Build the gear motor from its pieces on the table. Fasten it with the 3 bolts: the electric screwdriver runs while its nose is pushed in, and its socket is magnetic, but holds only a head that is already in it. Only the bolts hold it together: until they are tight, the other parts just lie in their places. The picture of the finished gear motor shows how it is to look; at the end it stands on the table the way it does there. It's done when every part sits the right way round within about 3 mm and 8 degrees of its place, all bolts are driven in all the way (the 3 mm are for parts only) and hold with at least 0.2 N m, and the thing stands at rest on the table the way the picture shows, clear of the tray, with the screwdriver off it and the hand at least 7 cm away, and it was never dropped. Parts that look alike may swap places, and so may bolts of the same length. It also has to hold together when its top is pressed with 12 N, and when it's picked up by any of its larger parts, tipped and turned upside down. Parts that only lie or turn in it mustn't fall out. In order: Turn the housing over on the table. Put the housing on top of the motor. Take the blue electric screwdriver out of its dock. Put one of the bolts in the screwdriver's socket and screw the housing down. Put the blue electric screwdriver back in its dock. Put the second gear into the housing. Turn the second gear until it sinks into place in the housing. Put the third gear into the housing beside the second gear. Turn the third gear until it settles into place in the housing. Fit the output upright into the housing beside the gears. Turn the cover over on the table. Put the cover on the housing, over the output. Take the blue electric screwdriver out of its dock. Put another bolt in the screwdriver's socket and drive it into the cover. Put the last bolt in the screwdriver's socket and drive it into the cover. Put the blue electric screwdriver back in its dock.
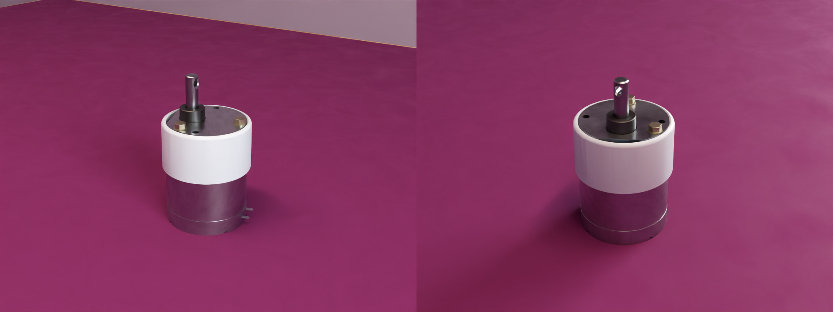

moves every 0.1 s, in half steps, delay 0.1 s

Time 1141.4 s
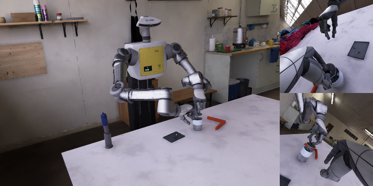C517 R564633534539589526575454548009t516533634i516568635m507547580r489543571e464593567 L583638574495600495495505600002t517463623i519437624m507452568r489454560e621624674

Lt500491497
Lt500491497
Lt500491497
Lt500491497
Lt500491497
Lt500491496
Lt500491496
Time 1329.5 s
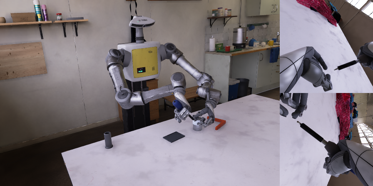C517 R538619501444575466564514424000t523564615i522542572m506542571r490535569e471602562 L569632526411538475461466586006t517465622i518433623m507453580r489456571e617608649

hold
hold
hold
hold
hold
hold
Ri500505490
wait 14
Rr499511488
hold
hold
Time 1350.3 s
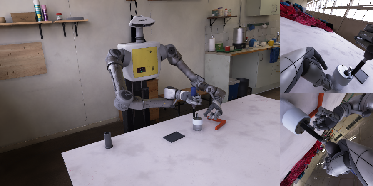C517 R582617556525505403596508525000t523564615i522542571m506542571r490535569e467605563 L600649577423557471466501594006t517465622i518433623m507453580r489456571e617624702

R497500500
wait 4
Ri501505490
L498496501
R497502500 L501494502
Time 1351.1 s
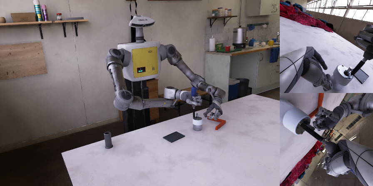C517 R582618556525506403596508525000t523564615i522542571m506542571r490535569e467605563 L600649577423557471466501594006t517465622i518433623m507453580r489456571e617624702

L508490504
R496504501 L515486506
R496504501 L519482508
R498504501 L520482509
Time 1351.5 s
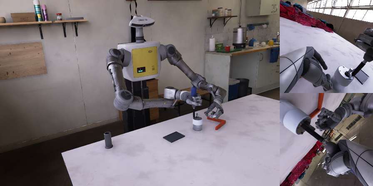C517 R582618555525507403596507525000t523564615i522542571m506542571r490535569e467606563 L602647578423557471466501594006t517465622i518433623m507453580r489456571e618623703

R498504501 L520482509
R498504501 L521482507
R497504500i500505490 L521482507
R497506500 L519484508
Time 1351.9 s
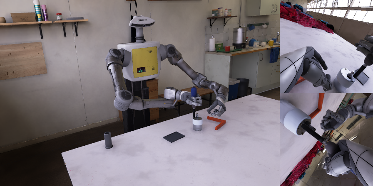C517 R582618555525507403596508525000t523564615i522542571m506542571r490535569e467606563 L607644579423557471465501594006t517465622i518433623m507453580r489456571e621620704

R497506500497500500500 L516486507
R497508500494500499500 L511488507
R497510500492500496500 L505490503
R496512501491500495500t502508495
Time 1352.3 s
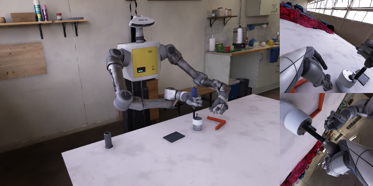C517 R583619555525507403596507525000t523564615i522542571m506542571r490535569e467606564 L610642581423557471466501594006t517465622i518433623m507453580r489456571e623618705

R497516500489500493500t502509494
R500518500487500493500t502510493
R500522500487500493500t503511492r499511488
R497524500485502494500t503512491e503512507
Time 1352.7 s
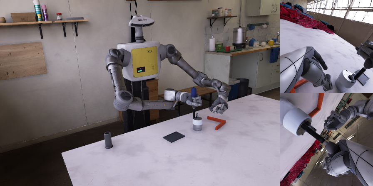C517 R583619556526504403596504526000t523565615i521542571m506542571r490535569e467607564 L610641581423557471466501594006t517465622i518433623m507453580r489456571e623618705

R496524498485502494500t503513490i501505490m501508490
Rt503513489
R499524498t503512490
R499524498t503512490
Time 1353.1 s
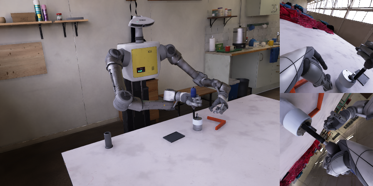C517 R583619556526504404596504527000t523566614i522542571m506542571r489535569e466607564 L610641581423557471466501594006t517465622i518433623m507453580r489456571e623618705

R499524498t503513490r500512489
R497526500t504516488
Rt503514489
Rt503515488
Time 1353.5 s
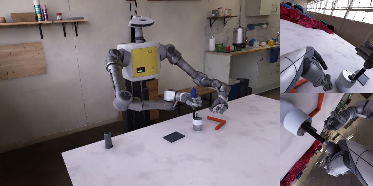C517 R583619556527504404596504527000t523566614i522542571m506542571r490535569e467607564 L610641581423557471466501594006t517465622i518433623m507453580r489456571e623618705

R499526498i501505490
Rt504516487
hold
Rt504517486m501506491r500511488
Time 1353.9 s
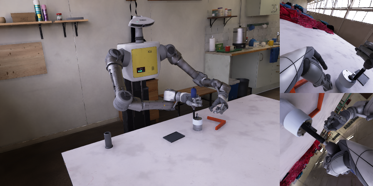C517 R583619556527504404596504527000t523567613i522543572m506542572r490535569e467607564 L610641581423557471466501594006t517465622i518433623m507453580r489456571e623618705

Rt504518485
hold
Rt505519484i501504489m500507490
Rt505519483
Rt505520483
Rm501506490
Rt505520482
hold
Ri501504488m500507490
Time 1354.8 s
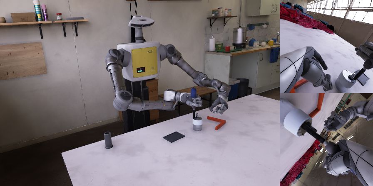C517 R583619556527504404596504527000t523567613i522543571m506542571r490535569e466607564 L610641581423557471466501594006t517465622i518433623m507453580r489456571e623618705

Rt505520481
hold
Rm501506490
R499522498486504496500t505521481
R497518500492504499500m501507490
R496512498493504501500
R497504500494504502500t505521480
R497500503494502502500i500504487m500506490
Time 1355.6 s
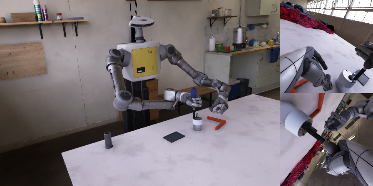C517 R583620555526507404596506526000t523568613i522543571m506542571r490535569e466607564 L610641581423557471466501594006t517465622i518433623m507453580r489456571e623618705

R495496504496502501500
R494492505
R493492508m500507490
R493494508t505521481
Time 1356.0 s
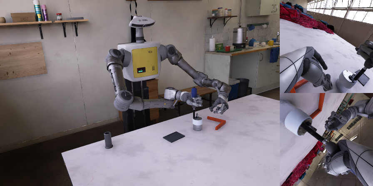C517 R583619555525507403596508525000t523568613i522543571m506542571r491535569e467606563 L611641581423557471466501594006t517465622i518433623m507453580r489456571e623618705

R495492507
R497490505m500506491
R495488504
R495484504i500504486
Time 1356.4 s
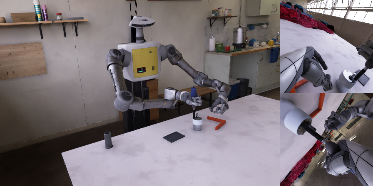C517 R582618556524505403597508525000t523568613i522543571m506542571r491535569e467607564 L611641580423557471466500594006t517465622i518433623m507453580r489456571e623618705

R497484503m499506491
R500480500
R500474500r498511488e507484489
R498474501t505521482
